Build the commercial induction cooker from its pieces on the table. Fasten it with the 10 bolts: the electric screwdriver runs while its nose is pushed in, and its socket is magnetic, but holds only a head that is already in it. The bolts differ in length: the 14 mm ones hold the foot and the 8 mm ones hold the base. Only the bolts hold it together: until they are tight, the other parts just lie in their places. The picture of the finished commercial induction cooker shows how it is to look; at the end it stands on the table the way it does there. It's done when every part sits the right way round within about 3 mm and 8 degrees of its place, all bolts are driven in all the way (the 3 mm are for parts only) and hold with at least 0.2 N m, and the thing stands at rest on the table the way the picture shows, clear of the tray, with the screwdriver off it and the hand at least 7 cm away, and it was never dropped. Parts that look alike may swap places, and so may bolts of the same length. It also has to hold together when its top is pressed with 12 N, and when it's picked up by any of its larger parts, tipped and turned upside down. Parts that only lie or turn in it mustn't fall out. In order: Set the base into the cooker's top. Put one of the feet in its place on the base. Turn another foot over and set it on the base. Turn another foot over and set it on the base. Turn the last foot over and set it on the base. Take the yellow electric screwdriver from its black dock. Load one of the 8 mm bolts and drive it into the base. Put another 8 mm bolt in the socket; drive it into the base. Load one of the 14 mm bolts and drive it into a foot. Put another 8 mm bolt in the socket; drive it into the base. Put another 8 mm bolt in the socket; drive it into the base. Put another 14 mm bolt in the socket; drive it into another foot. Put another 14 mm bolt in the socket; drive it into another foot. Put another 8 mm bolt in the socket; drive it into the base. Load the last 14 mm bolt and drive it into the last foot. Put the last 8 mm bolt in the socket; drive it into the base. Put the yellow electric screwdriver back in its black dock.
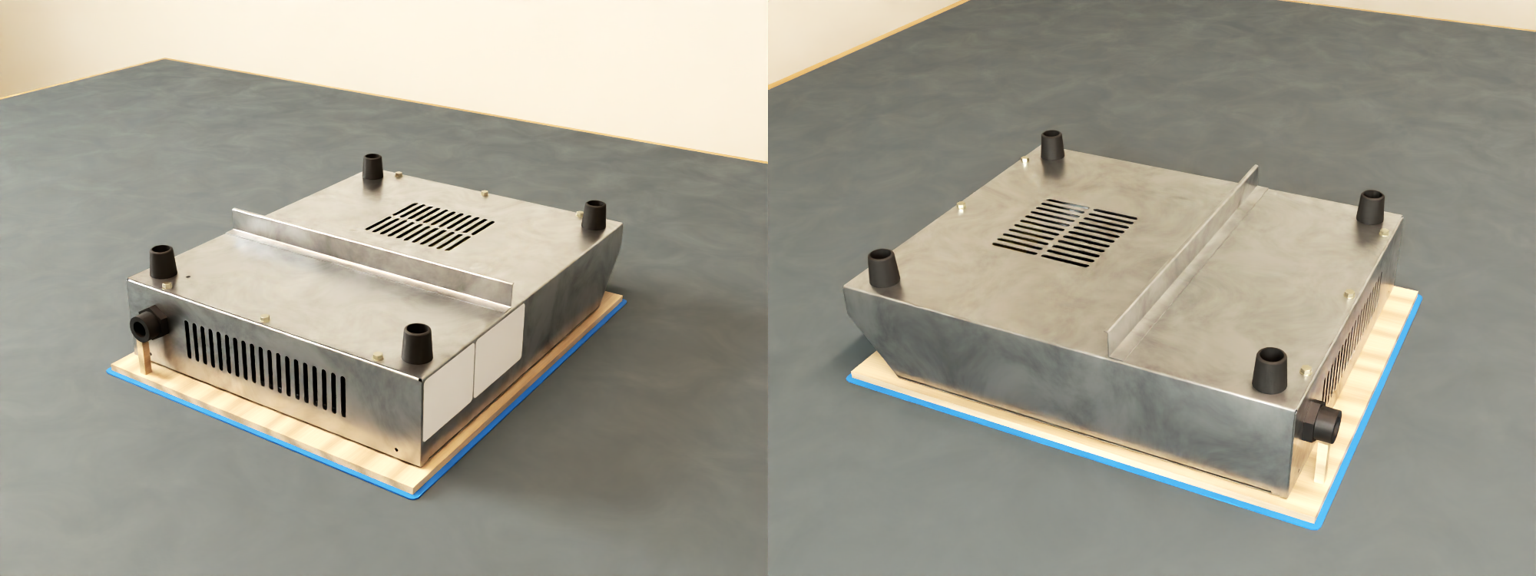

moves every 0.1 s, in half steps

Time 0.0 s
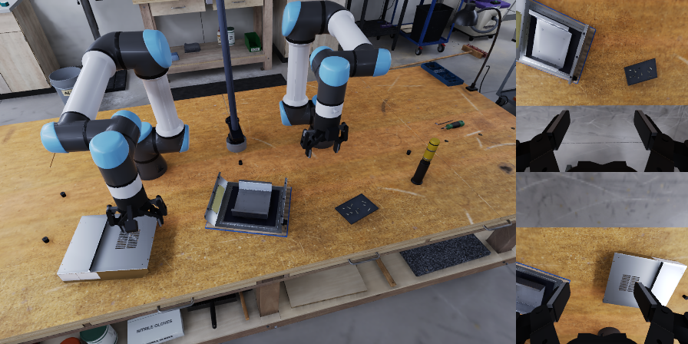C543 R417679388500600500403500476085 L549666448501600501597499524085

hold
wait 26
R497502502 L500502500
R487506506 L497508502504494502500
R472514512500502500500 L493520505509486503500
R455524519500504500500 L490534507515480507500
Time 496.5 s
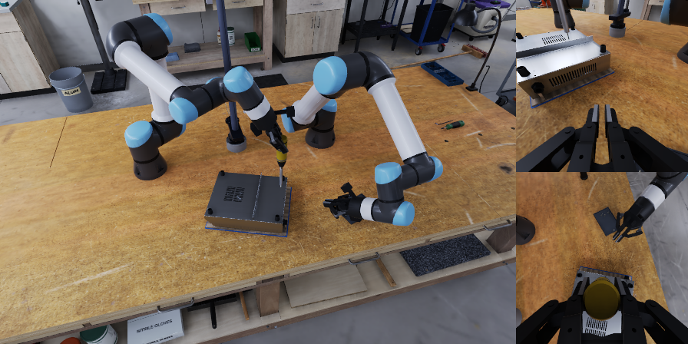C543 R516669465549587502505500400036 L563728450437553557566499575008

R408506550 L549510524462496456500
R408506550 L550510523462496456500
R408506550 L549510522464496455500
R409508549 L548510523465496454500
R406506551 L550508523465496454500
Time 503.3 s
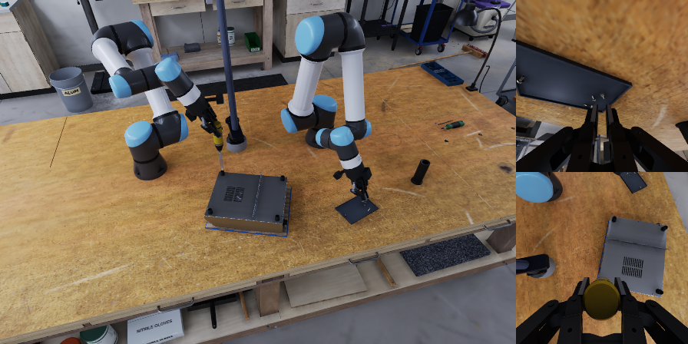C543 R460676496548588503505500400036 L604740468542587474555499584011

L502514499
L500514497
L500512500
L500508500
L500508500
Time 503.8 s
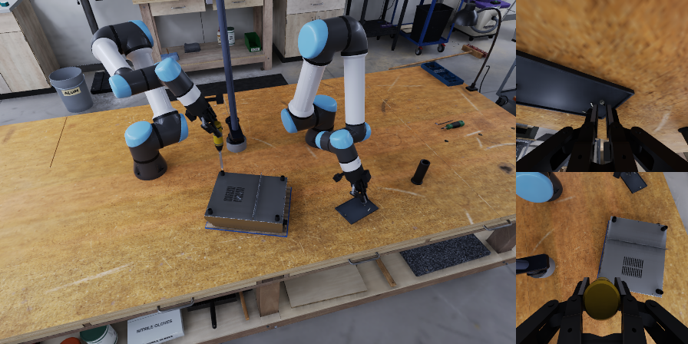C543 R460676496548588503505500400036 L604743468542587474555499584011

L498508501
L498506501
L500504500
hold
hold
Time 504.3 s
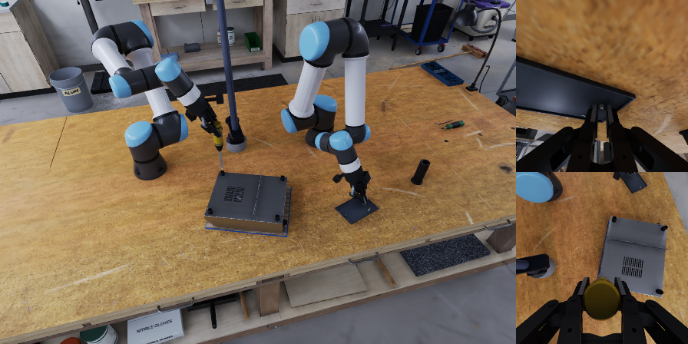C543 R460676496548588503505500400036 L604744468542587474555499584011

hold
hold
L500500500500500500495
hold
hold
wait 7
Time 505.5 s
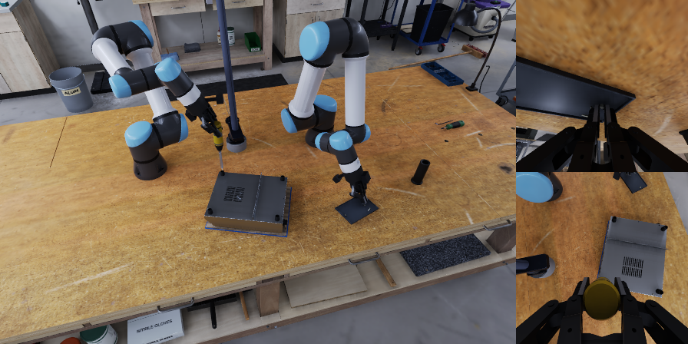C543 R460676496548588503505500400036 L604744468542587474555499584006

L500498500
L497496502
L495496503
L495500506
L496502505
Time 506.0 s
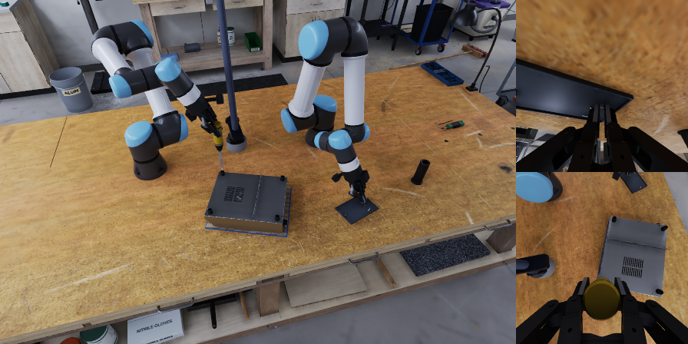C543 R460676496548588503505500400036 L603744469542587474555499584006

hold
hold
hold
L500500500500500500505
hold
hold
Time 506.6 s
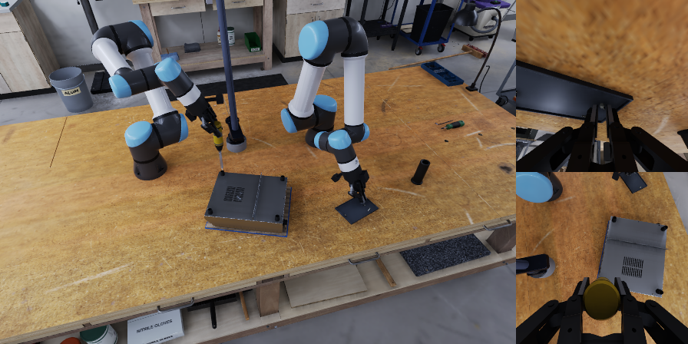C543 R460676496548588503505500400036 L603744469542587474555499584011

hold
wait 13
L500498500
L500490500500498500500
L502480499502496503500
L504474499504490509500
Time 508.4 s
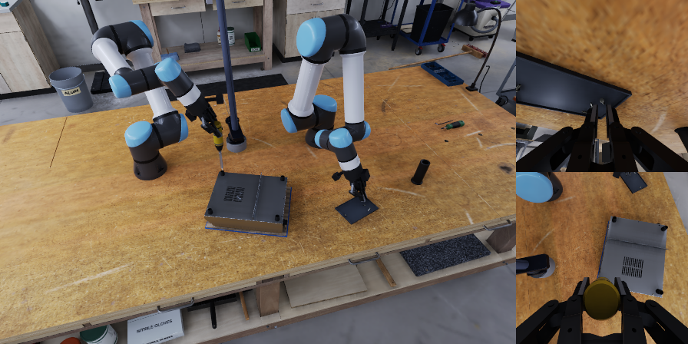C543 R460676496548588503505500400036 L603741469541588475552499585011

L506472501509482516503
L506480501510476522503
L508486497513472525495
L506498498511478519500
L503504498506486513500
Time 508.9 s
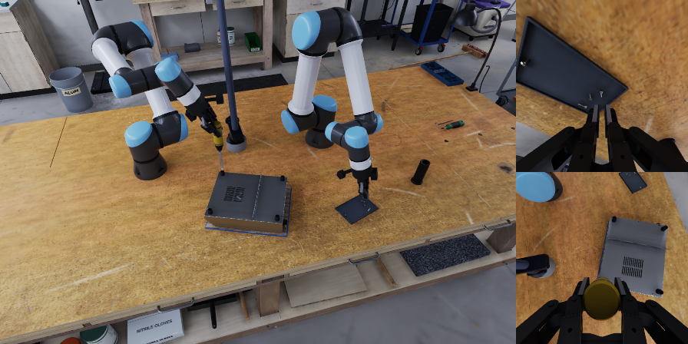C543 R460676497548588503505500400036 L604738469528595491534499594008

L503508500503494508500
L500504500
hold
hold
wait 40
R500502500 L500502500
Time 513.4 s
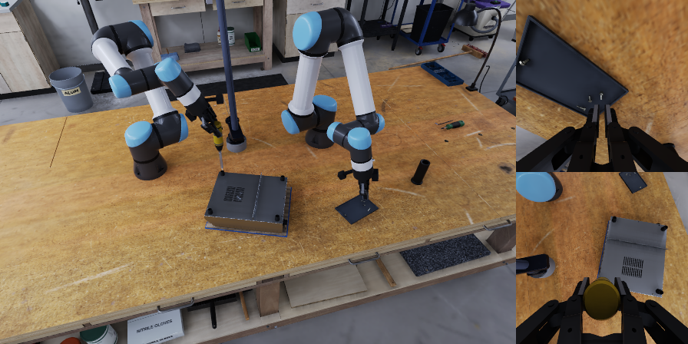C543 R460676496548588503505500400036 L605739469526596492533499594008

R499506498 L502506499
R497512500 L502510499
R497514500 L500514500
R499512498 L500514500
R499510498 L500514500
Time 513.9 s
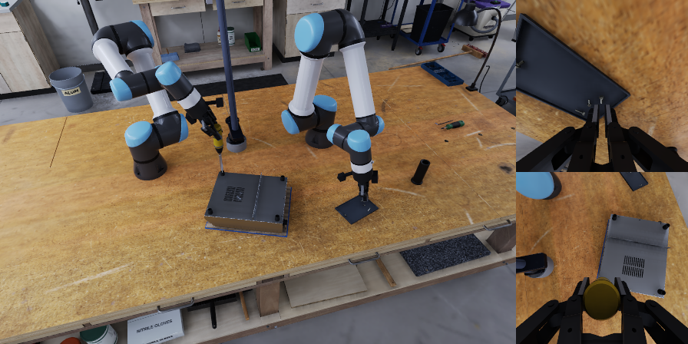C543 R460680496548588503505500400036 L605742469526596492533499594008

R500508500 L502512499
R500506500 L502508499
L500506500
R500500500 L498506501
L500506500
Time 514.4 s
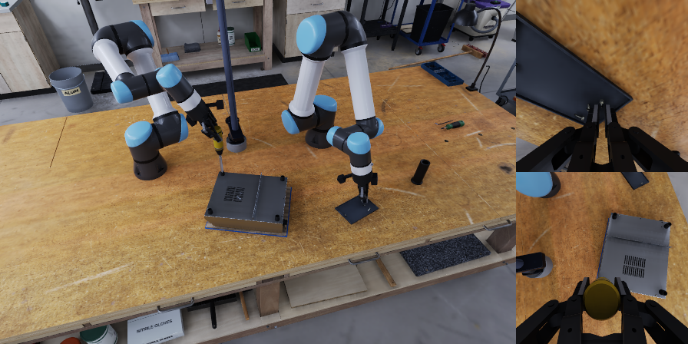C543 R460681496548588503505500400036 L605744468526596492533499594008

L500504500
L500502500
hold
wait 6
R500500500
R501502502
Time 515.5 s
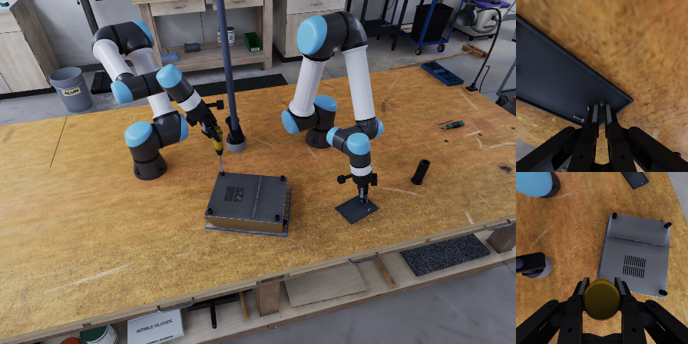C543 R460682496548588503505500400036 L605745468526596492533499594008

R501502502
R500502500
R500502500
R498502501
R498502501
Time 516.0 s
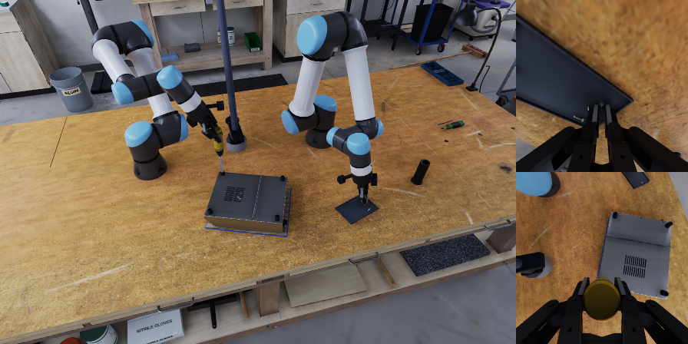C543 R460683496548588502505500400036 L605745468526596492533499594008

hold
hold
hold
hold
hold
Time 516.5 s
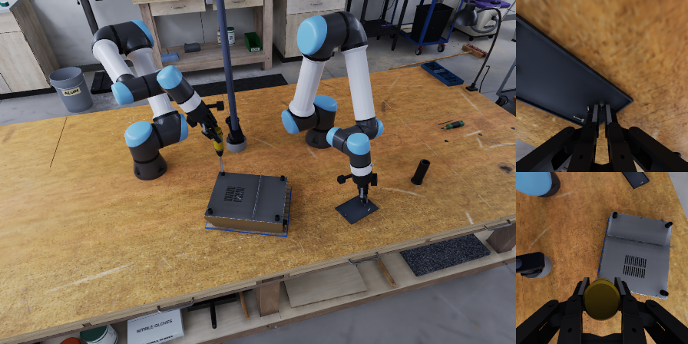C543 R460683496548588502505500400036 L605745468526596492533499594008

hold
hold
R501500502
R501502502
R498504501
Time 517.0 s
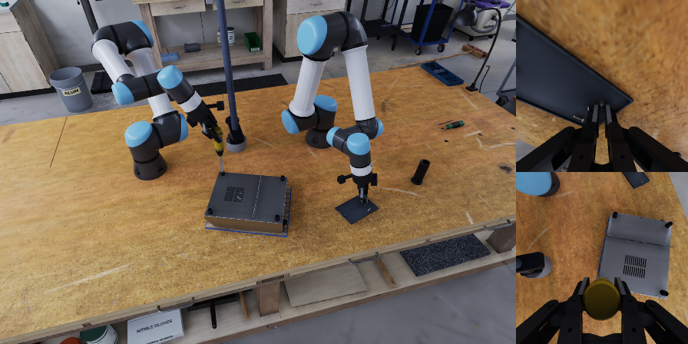C543 R460683497548588502505500400036 L605745468526596492533499594008

R498506501
hold
hold
R500506500
hold
hold
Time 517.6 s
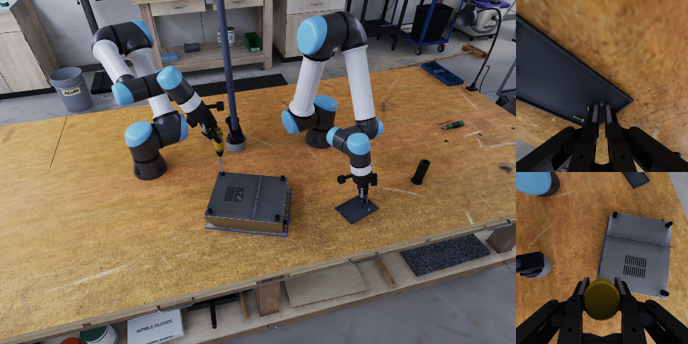C543 R460683497548588502505500400036 L605745468526596492533499594008

hold
hold
R501506502
hold
hold
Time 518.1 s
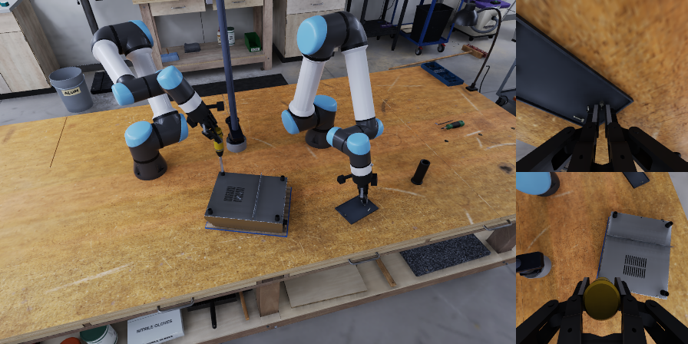C543 R460684497548588502505500400036 L605745468526596492533499594008

hold
R498506501
hold
hold
hold
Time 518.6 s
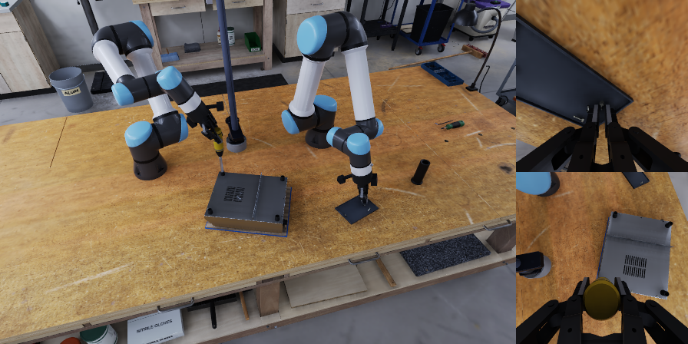C543 R460684497548588502505499400036 L605745468526596492533499594008

hold
hold
hold
hold
hold
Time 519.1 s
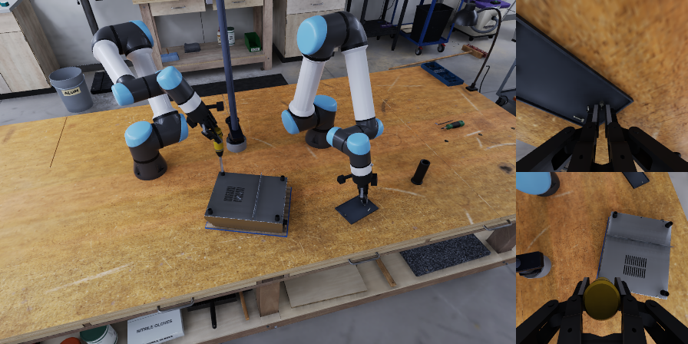C543 R460684497548588502505499400036 L605745468526596492533499594008

R500506500
hold
hold
hold
R500506500
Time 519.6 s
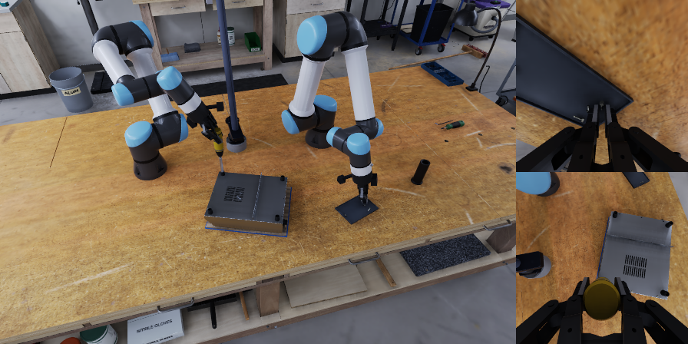C543 R460684497548588502505500400036 L605745468526596492533499594008

hold
hold
hold
R501506502
hold
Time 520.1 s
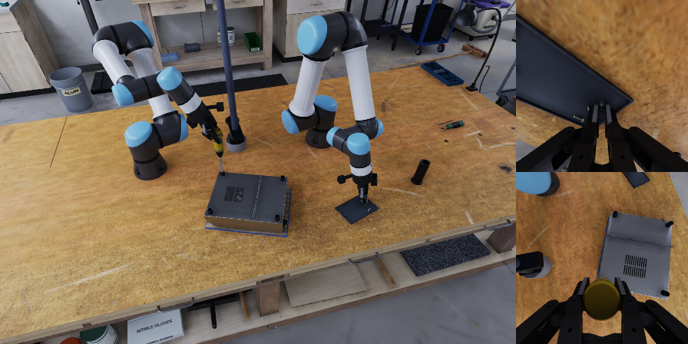C543 R460684497548588502505500400036 L605745468526596492533499594008

hold
hold
R500506500
hold
hold
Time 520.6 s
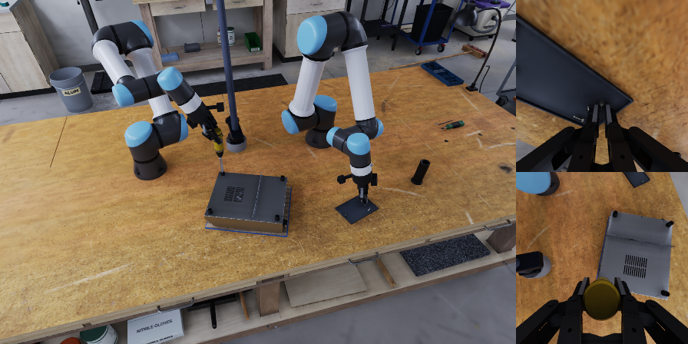C543 R460684497548588502505500400036 L605745468526596492533499594008

hold
hold
hold
hold
R500506500
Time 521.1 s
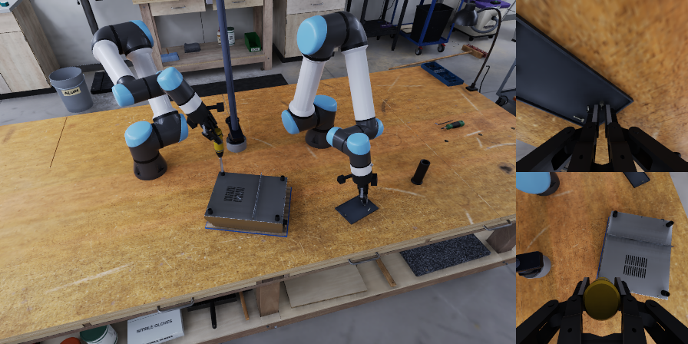C543 R460684497548588502505500400036 L605745468526596492533499594008

hold
hold
hold
hold
R500506503
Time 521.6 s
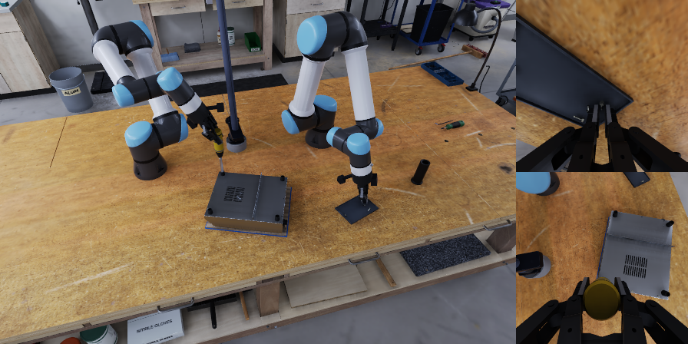C543 R460685497548588502505500400036 L605745468526596492533499594008

hold
R500506500
R500506500
hold
hold
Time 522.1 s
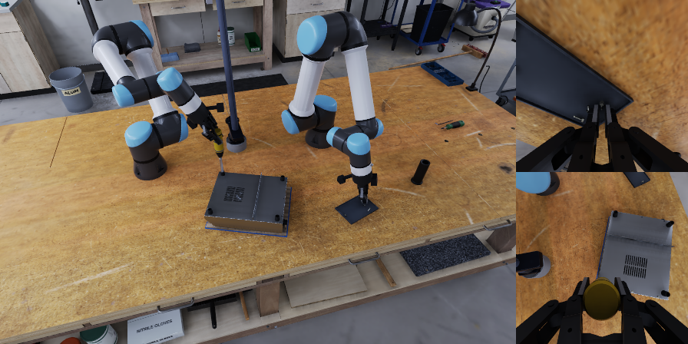C543 R460685497548588502505500400036 L605745468526596492533499594008

hold
hold
hold
hold
hold
hold
L501502502
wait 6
L500502500500500500492
R500502500
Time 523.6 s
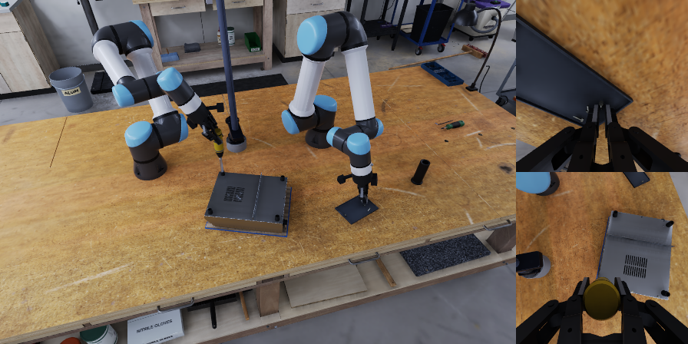C543 R460685497548588502505500400036 L605745469526596492533499594007

R500496500
R500486503
R500478503
R500470500
R500476500 L500500500500500500508
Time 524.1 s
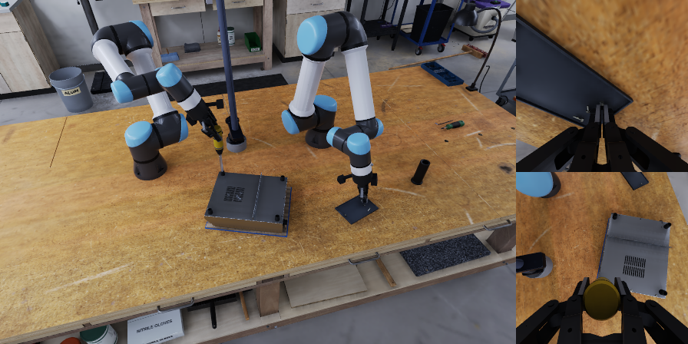C543 R460681497548588502505500400036 L605745469526596492533499594002

R502484499 L500498500
L500496500
hold
hold
hold
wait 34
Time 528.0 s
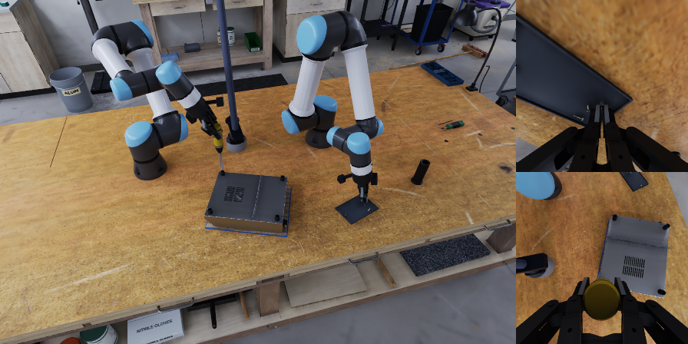C543 R460679497548588503505500400036 L605744469526596492533499594003

R502498499
R505496497 L500498500
R518494490 L499490498501500502500
R535492480 L495480496502502503500
R557490470 L484464491505504514500
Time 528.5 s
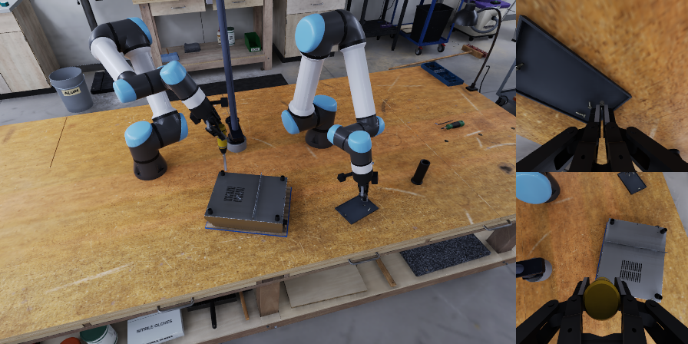C543 R466678493548588503505501400036 L604741468524597493534498594003

R576488459 L472448485508506526500
R586486452 L457438481514508537500
R588484451 L448436478519510545500
R589484450 L443436474523512550500
R588484451 L443442474522512553500
